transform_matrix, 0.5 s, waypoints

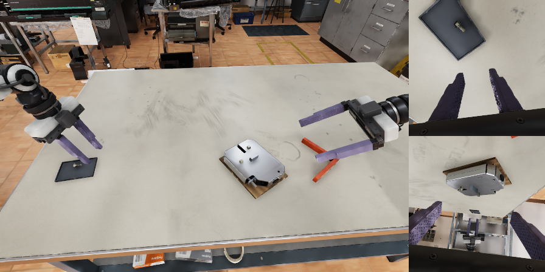R 557 -282 909, -1 85 -53, -100 -1 0, 128. L 533 367 843, 3 -23 -97, 97 -23 8, 46. Base. Camera 151 4 1308, 71 3 -70, 4 -100 0
right matrix: 0.003 -1.000 -0.008 0.557 -0.531 -0.008 0.848 -0.282 -0.848 0.001 -0.531 0.909; gripper: 0.128
left matrix: 0.242 0.970 0.028 0.533 0.945 -0.229 -0.233 0.367 -0.219 0.083 -0.972 0.843; gripper: 0.046
base: 0.000 0.000 0.000

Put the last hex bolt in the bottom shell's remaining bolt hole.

left matrix: -0.306 0.952 0.006 0.531 0.952 0.306 -0.015 0.458 -0.016 0.001 -1.000 0.819
